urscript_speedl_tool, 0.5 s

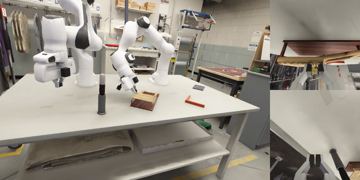R -328 235 642, 0 100 1, 28 -1 96, 3. L 32 331 913, 55 82 -17, 29 0 96, 13. Camera 406, 3 33 94, 100 -10 0

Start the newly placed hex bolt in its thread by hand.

speedl(in_tool([0.000, 0.000, 0.000, 0.00, 0.00, 0.00]), a=5) # right
rq_move(235) # right
speedl(in_tool([-0.010, 0.000, 0.001, -0.01, 0.32, 0.01]), a=5) # left
rq_move(209) # left
